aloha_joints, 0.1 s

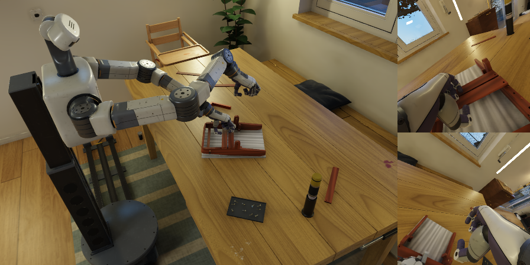R joints 93 21 -88 63 56 -83 73, 742 -169 291, 0 -1 -100, 87 -50 0, 24, tips 17 19 106, 17 74 107, 7 43 75, -10 40 66, -21 39 59. L joints 71 8 -99 62 49 -27 53, 664 -107 57, 6 -27 -96, -87 46 -18, 19, tips 17 -23 107, 17 -71 107, 6 -43 74, -10 -40 66, -22 -40 59. Torso joints 702. Base. Camera 125 -1159 1037, 27 73 -63, 91 -40 -7
[1.239, 0.134, -1.728, 1.077, 0.857, -0.463, 0.931, 0.20, 0.017, -0.023, 0.107, 0.017, -0.071, 0.107, 0.006, -0.043, 0.074, -0.010, -0.040, 0.066, -0.022, -0.040, 0.059, 1.631, 0.367, -1.542, 1.102, 0.977, -1.447, 1.277, 0.25, 0.017, 0.019, 0.106, 0.017, 0.074, 0.107, 0.007, 0.043, 0.075, -0.010, 0.040, 0.066, -0.021, 0.039, 0.059, 0.702, 0.000, 0.000, 0.000]

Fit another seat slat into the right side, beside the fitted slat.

[1.240, 0.128, -1.730, 1.068, 0.866, -0.460, 0.924, 0.20, 0.017, -0.023, 0.107, 0.017, -0.071, 0.107, 0.006, -0.043, 0.074, -0.010, -0.040, 0.066, -0.022, -0.039, 0.059, 1.631, 0.367, -1.542, 1.102, 0.977, -1.447, 1.277, 0.25, 0.017, 0.019, 0.106, 0.017, 0.074, 0.107, 0.007, 0.043, 0.075, -0.010, 0.040, 0.066, -0.021, 0.040, 0.059, 0.702, 0.000, 0.000, 0.000]
